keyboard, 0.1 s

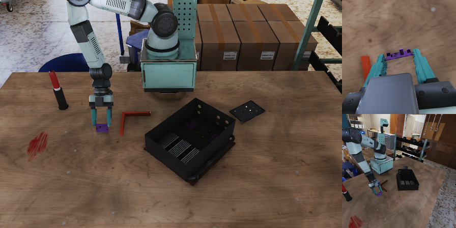R -302 848 869, 0 79 -62, -100 0 0, 54. Camera 897, 0 67 74, 100 0 0

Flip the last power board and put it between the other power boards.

> d2 f1 s1 k2 x2
